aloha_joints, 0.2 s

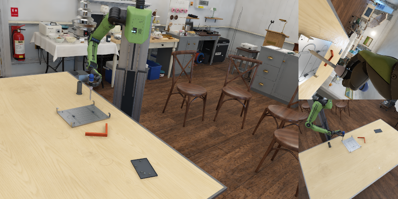R joints -44 29 109 17 -67, 334 -274 948, 92 -34 -17, 33 94 -8, 25, tips 16 27 124, 24 67 125, 7 67 125, -10 43 56. Torso joints 848. Base. Camera 2089 -29 1657, -91 9 -40, 3 99 15
[-0.768, 0.514, 1.902, 0.304, -1.165, 0.26, 0.016, 0.027, 0.124, 0.024, 0.067, 0.125, 0.007, 0.067, 0.125, -0.010, 0.043, 0.056, 0.848, 0.000, 0.000, 0.000]

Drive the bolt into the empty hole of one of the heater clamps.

[-0.775, 0.521, 1.916, 0.303, -1.164, 0.11, 0.017, 0.054, 0.114, 0.022, 0.054, 0.122, 0.006, 0.053, 0.120, -0.010, 0.043, 0.056, 0.848, 0.001, 0.000, 0.000]
